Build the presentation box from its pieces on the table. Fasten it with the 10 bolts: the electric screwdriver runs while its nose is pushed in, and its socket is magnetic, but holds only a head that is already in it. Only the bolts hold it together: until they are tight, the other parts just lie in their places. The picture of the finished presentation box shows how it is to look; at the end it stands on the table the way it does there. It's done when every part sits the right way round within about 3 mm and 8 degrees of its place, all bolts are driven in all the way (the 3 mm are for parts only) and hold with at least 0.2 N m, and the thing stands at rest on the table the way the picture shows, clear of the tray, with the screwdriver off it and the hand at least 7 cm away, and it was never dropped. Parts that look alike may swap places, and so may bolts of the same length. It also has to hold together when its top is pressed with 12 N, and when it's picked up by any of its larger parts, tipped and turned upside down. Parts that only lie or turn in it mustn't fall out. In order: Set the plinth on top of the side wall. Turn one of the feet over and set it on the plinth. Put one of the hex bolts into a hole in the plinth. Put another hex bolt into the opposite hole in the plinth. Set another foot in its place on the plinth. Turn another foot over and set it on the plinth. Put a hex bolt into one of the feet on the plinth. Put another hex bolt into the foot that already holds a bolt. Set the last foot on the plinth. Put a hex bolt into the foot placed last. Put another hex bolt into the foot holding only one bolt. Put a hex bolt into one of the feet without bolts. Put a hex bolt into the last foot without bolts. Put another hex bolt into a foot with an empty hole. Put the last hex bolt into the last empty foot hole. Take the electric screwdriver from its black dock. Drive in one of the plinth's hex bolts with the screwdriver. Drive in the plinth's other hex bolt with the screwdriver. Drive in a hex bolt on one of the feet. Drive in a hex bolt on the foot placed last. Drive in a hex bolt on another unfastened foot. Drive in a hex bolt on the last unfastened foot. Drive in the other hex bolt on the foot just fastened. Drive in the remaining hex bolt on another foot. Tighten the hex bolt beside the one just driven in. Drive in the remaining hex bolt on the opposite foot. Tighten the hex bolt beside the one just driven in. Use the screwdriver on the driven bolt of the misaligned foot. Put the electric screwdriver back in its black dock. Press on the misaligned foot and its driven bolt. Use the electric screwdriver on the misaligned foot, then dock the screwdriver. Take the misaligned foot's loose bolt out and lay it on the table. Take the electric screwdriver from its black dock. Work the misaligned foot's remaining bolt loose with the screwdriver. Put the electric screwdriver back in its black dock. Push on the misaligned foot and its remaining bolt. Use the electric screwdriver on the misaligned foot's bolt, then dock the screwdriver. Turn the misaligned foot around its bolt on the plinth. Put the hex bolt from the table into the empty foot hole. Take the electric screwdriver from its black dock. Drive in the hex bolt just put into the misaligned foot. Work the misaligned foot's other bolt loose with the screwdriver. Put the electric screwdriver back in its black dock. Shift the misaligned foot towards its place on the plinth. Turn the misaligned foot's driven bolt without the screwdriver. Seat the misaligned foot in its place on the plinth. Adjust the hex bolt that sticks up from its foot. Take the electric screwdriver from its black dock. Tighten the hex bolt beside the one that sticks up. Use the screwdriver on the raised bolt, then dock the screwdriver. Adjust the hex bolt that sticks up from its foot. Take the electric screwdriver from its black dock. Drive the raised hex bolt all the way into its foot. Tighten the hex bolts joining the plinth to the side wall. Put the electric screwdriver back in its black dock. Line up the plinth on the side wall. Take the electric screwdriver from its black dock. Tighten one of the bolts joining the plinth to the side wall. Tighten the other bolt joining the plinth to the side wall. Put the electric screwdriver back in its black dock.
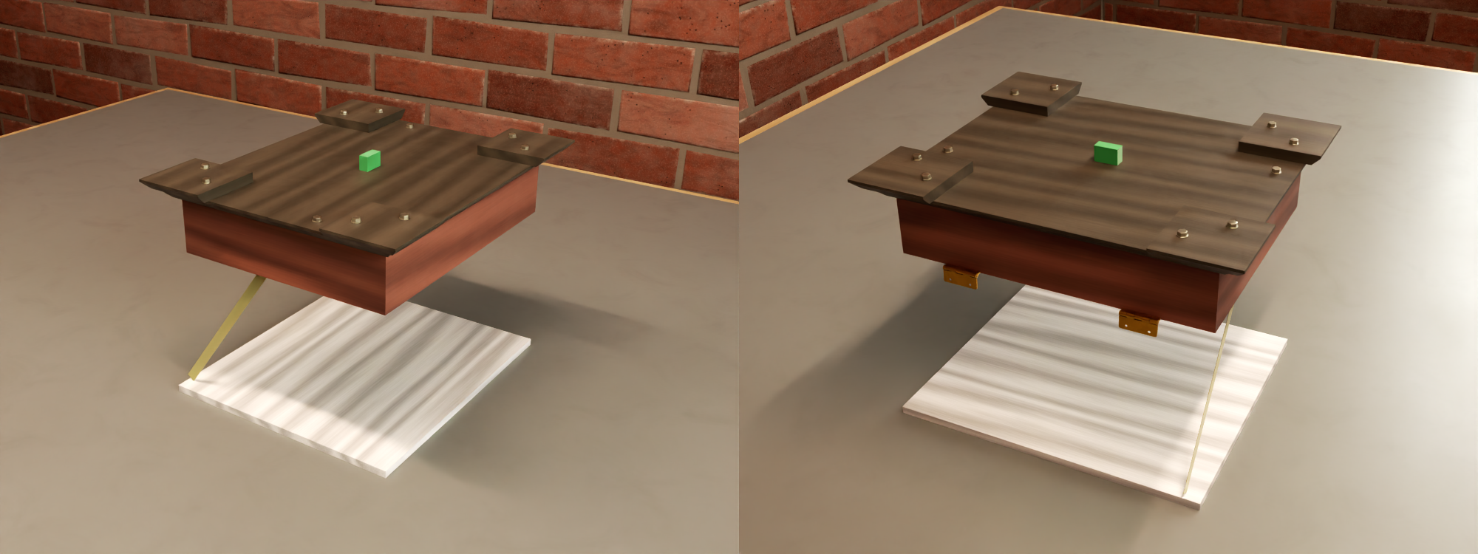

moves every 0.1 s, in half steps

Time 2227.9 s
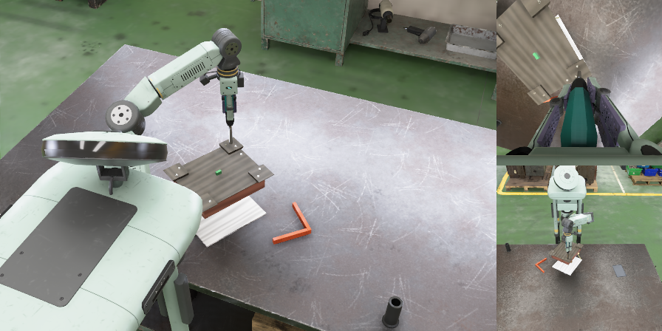C544 R480774603500600499492501600027e410745555

R509492494
R513496492
R516498489
R515502491
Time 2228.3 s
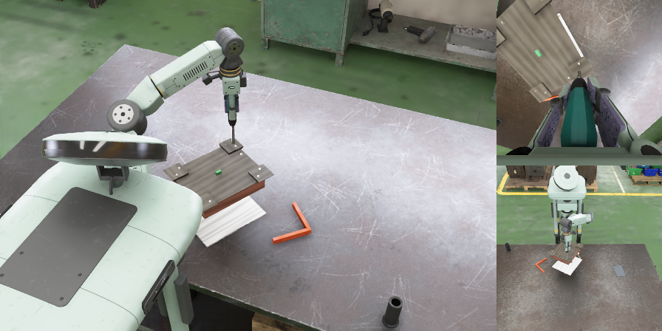C544 R482773601500600499492501600027e411744555

R509504494
R504508497
R502508498
R500506500
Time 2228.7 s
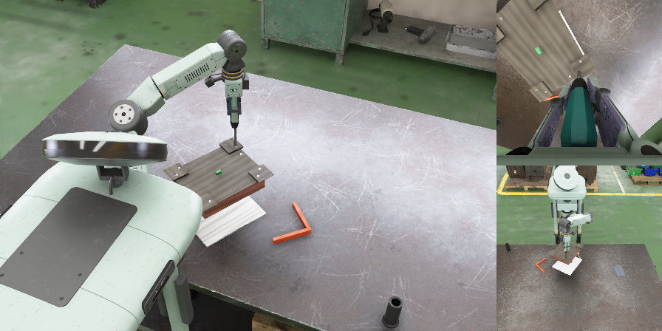C544 R484775600500600499492501600027e412745556

hold
R500500500
hold
hold
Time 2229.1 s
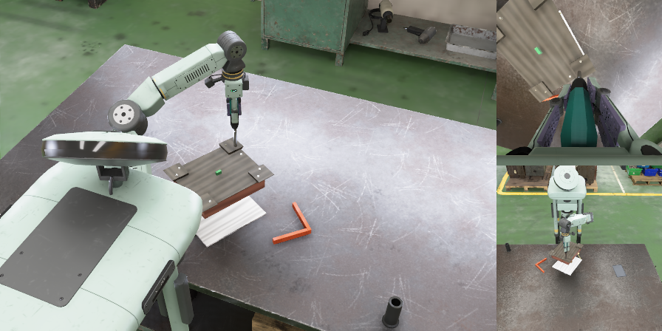C544 R484775600500600499492501600027e412745556

hold
hold
R500498498
R500506498
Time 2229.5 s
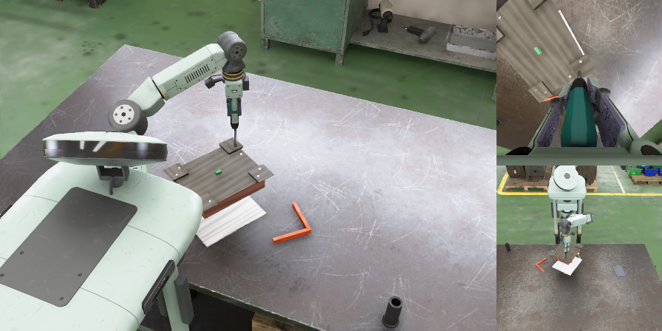C544 R484776600500600499492501600027e411745556

R498514498
R500516500
hold
R500510502498500500500
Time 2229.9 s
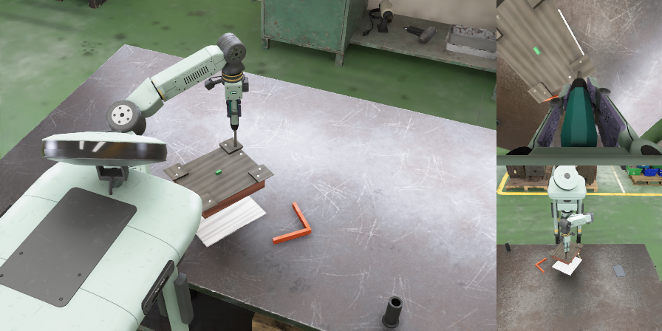C544 R484777600500600500492500600027e411746556

hold
R500510500
hold
hold
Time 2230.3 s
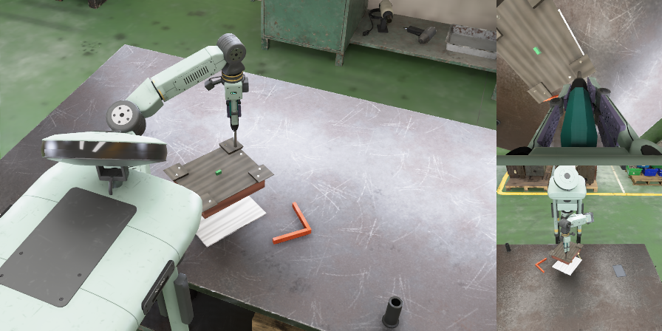C544 R484777600501600500492500600027e410746556

hold
hold
R500510502
hold
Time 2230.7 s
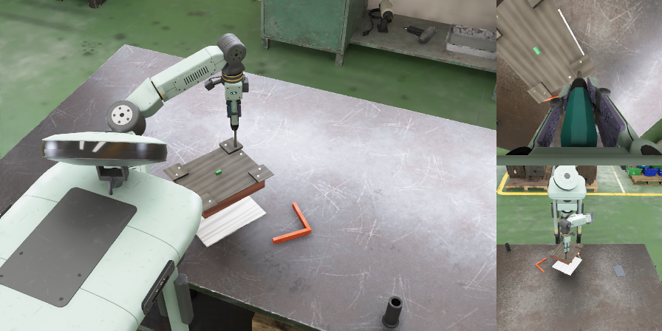C544 R484777600501600500492500600027e410746556

R500506502
R500498500
R500490500500508500500
R500494500500544500500e503514508
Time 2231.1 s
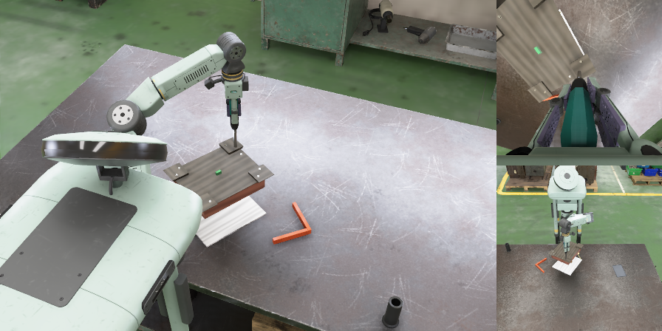C544 R484776600501600500493500600027e411745556

R500498500500582500500
R500498498500606500500
R500498498500612500500
R500498498500614500500
